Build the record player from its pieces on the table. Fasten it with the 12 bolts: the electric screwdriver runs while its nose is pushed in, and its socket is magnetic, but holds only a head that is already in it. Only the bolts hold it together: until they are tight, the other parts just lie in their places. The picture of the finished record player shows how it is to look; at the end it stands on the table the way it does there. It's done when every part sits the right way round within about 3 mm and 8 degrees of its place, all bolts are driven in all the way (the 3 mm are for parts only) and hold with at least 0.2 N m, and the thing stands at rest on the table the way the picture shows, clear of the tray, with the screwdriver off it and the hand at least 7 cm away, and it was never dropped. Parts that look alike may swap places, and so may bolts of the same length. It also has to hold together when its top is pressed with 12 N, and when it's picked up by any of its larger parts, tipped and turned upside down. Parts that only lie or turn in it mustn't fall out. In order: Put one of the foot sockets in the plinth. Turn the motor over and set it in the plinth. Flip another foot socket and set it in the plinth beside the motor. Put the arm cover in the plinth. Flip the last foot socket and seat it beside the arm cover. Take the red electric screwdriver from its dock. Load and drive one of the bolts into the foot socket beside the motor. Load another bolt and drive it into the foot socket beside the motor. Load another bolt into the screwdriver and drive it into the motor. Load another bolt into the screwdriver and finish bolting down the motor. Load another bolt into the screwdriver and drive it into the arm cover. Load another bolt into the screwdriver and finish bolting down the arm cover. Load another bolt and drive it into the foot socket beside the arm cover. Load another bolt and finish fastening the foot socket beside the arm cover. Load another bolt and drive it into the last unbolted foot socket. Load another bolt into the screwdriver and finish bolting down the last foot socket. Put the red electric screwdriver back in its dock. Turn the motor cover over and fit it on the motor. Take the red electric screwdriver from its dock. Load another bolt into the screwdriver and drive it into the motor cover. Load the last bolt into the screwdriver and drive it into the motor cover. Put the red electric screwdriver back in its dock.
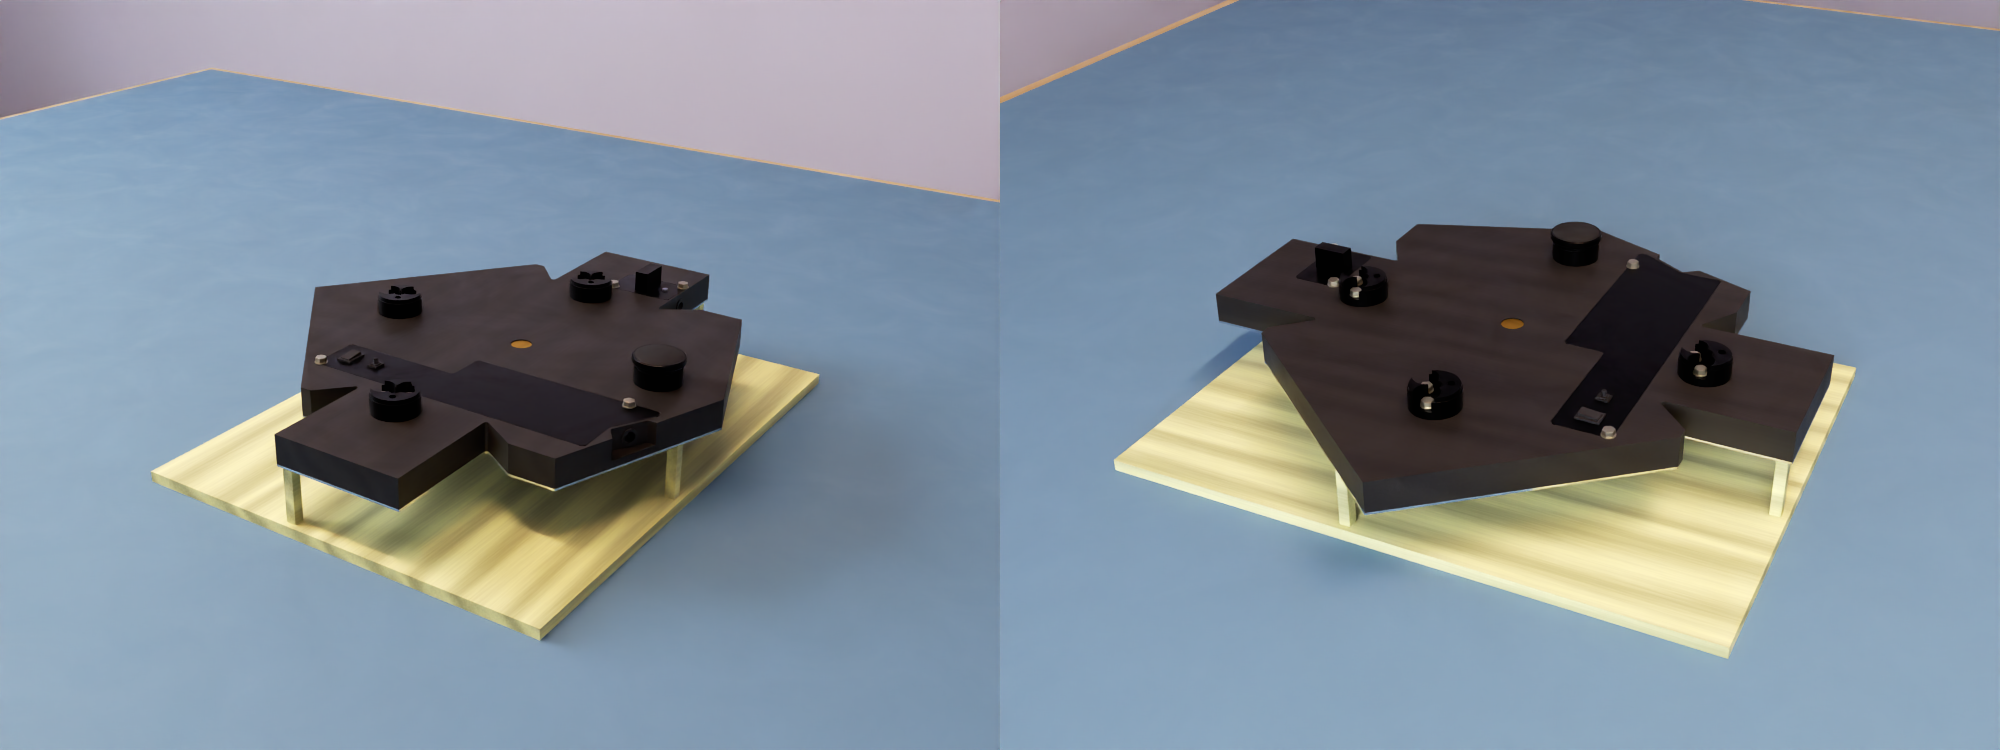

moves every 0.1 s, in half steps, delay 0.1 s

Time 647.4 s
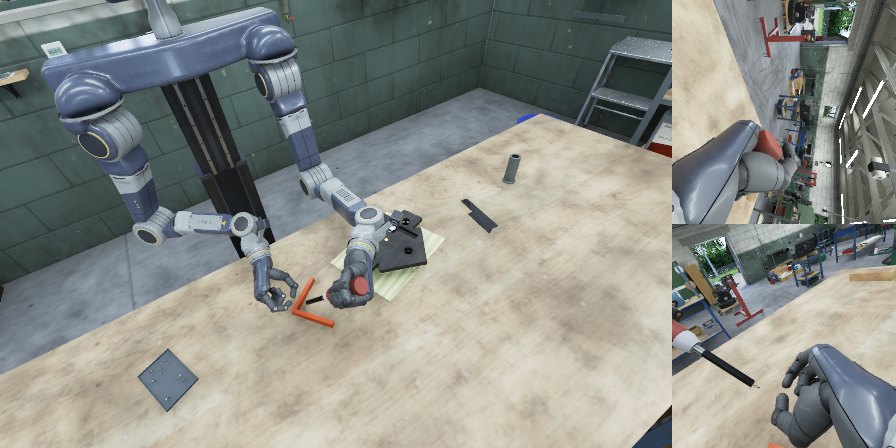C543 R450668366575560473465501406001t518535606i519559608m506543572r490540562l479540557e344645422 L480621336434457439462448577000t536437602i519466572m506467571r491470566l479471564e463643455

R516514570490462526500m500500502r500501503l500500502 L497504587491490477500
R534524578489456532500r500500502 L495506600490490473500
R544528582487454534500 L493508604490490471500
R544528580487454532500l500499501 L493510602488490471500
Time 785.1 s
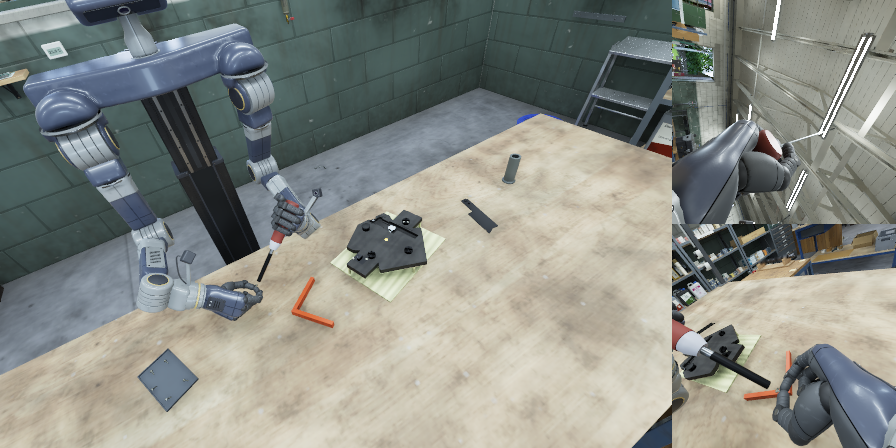C543 R423671376541558570579515441000t519539606i519552608m507545562r490543556l478542551e341655419 L442619402441422480440526576000t536437602i520465572m506466571r491469565l478470563e412652493

R475532481
R472536478 Lm500488488
R472534476
R474532474i500496498
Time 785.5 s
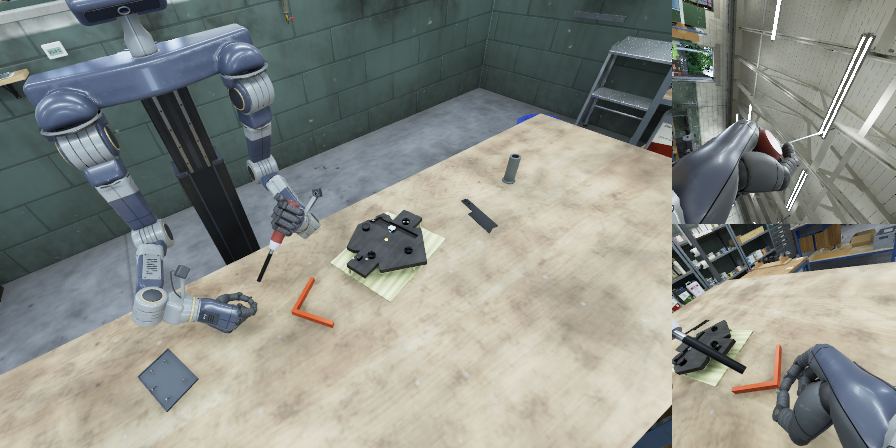C543 R417679371541558570579515441000t519539606i519552608m507545562r490543556l478542551e341655419 L441619402441422480440526576000t536437602i519465572m506466571r491469565l478470563e412652493

R481524479
R486516486i501496498
R491510493 Lm499488488
hold
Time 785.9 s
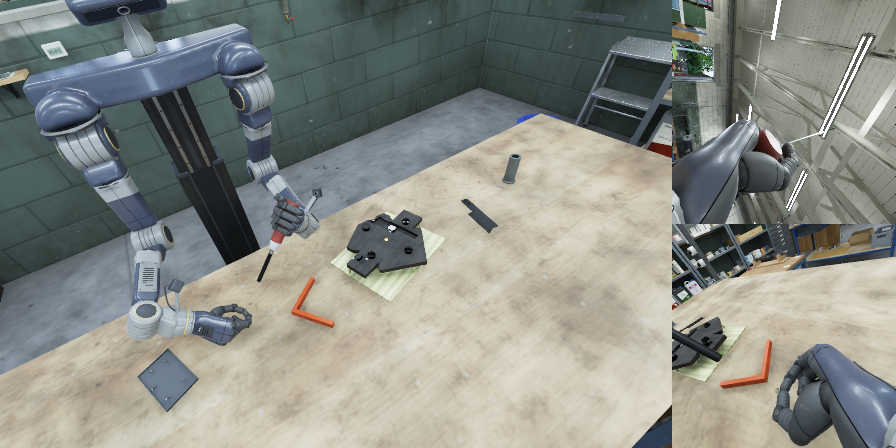C543 R414683367541558570579515441000t518539606i519551608m507545562r490543556l478542551e341655417 L441619402441422480440526576000t536437602i519465572m506466571r491469565l478470563e412652493

Li502491485
R498498502
hold
hold
hold
hold
hold
hold
hold
Lm500488488
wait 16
R503494506
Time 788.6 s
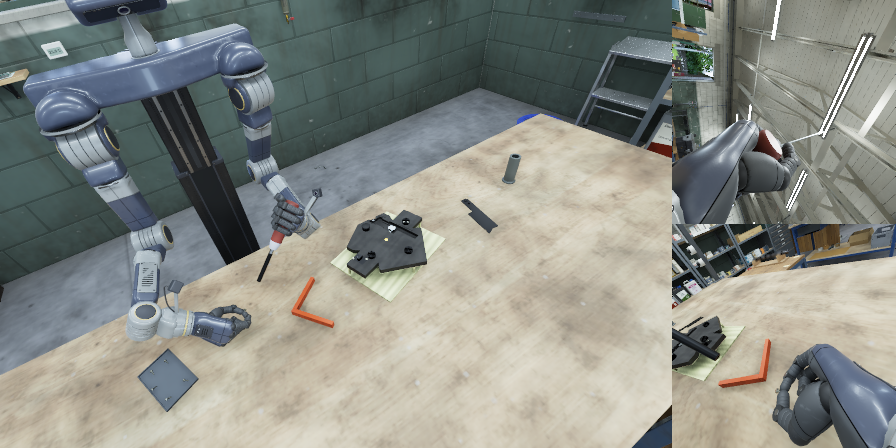C543 R414683367541558570579515441000t518539606i520551608m507545562r490543556l478542551e341655417 L441619402441422480440526576000t536437602i520465572m505466571r491469565l478470563e412652493

R508488511502500498500
R517476522502502498500
R527466530504502497500
R531460534504502497500
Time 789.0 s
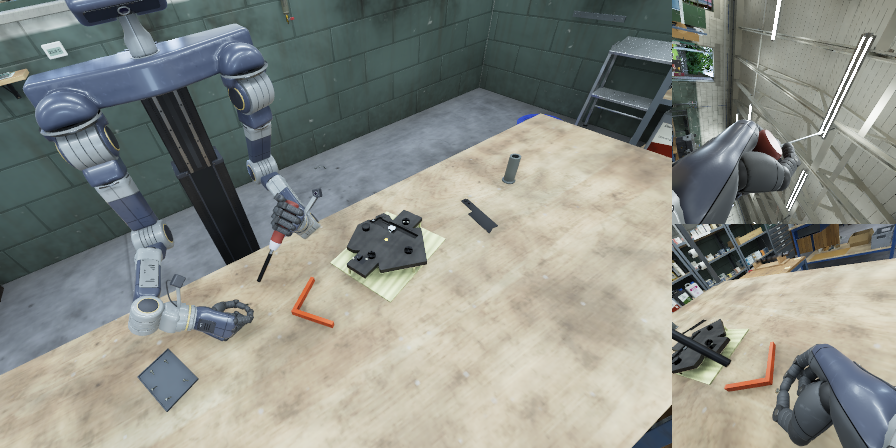C543 R418678371542557571579515440000t518539606i520551608m507545562r490543556l478542551e341655419 L441619402441422480440526576000t536437602i520465572m505466571r491469565l478470563e412652493

R531456532503504495500
R526462528
R522470523502502498500
R514478516 Lm501488488
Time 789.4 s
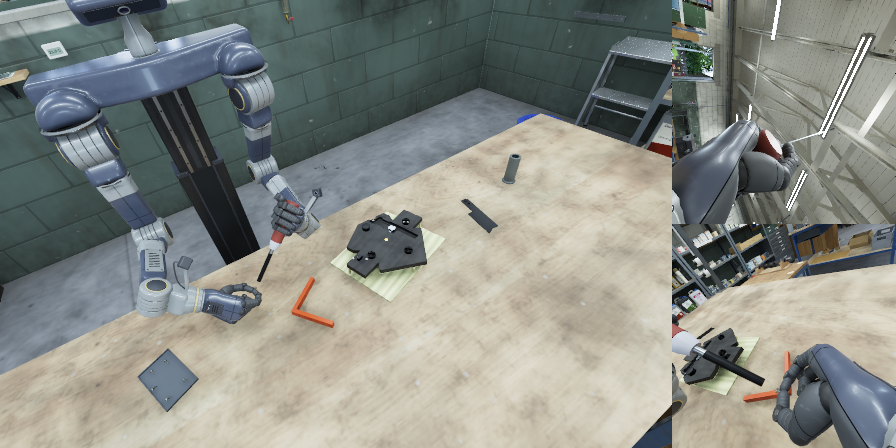C543 R424670377545554571578515439000t518539606i520551608m507545562r490543556l478542551e340655421 L442619402441422480440526576000t536437602i520465572m505466571r491469565l478470563e412652493

R507488509502500498500
R503494504
hold
Lm500488488
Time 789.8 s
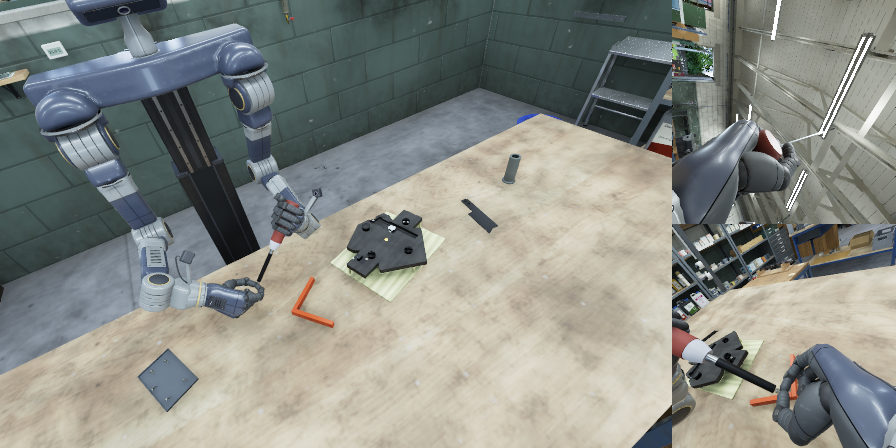C543 R425669378545553571578515439000t518539606i520551608m507545562r490543556l478542551e340655421 L442619402441422480440526576000t536437602i520465572m506466571r491469565l478470563e412652493

hold
hold
hold
Lm499488488
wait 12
Lm500488488
hold
hold
R501498504
R503496504
hold
hold
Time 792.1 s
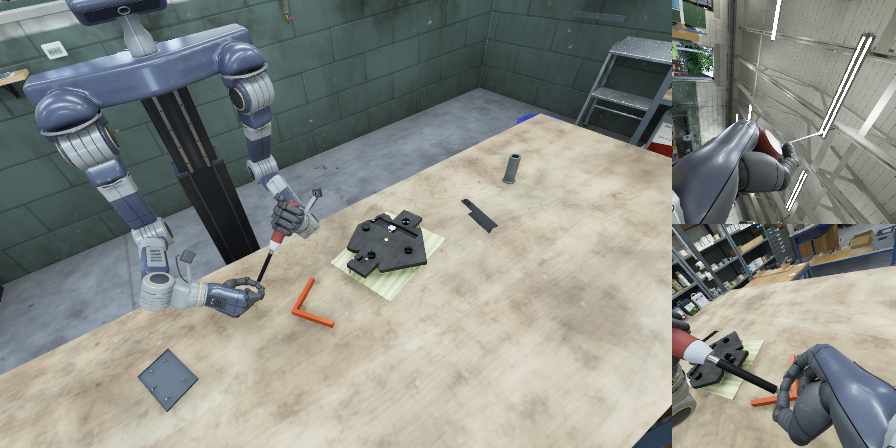C543 R426668378545553571578515439000t518539606i520551608m507545562r490543556l478542551e340655421 L442619402441422480440526576000t536437602i520465572m505466571r491469565l478470563e412652493

hold
hold
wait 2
Rt500504498
hold
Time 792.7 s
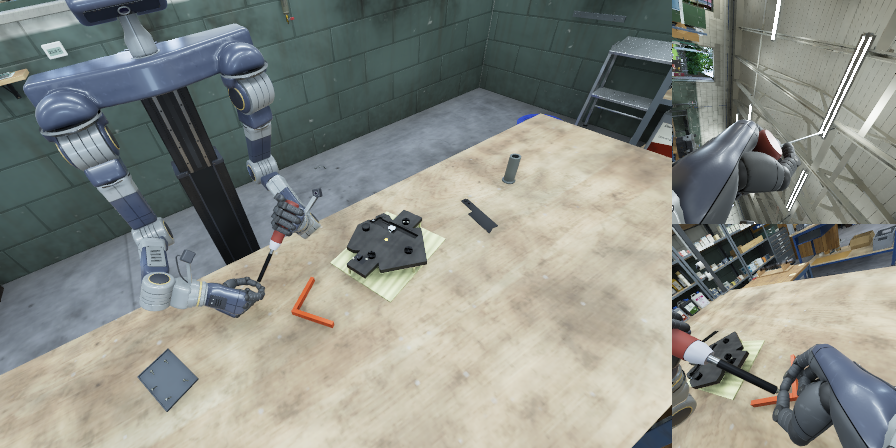C543 R426668378545553571578515439000t518539606i520551608m507545562r490543556l478542551e340655421 L442619402441422480440526576000t536437602i520465572m505466571r491469565l478470563e412652493

hold
Li501491485
hold
hold
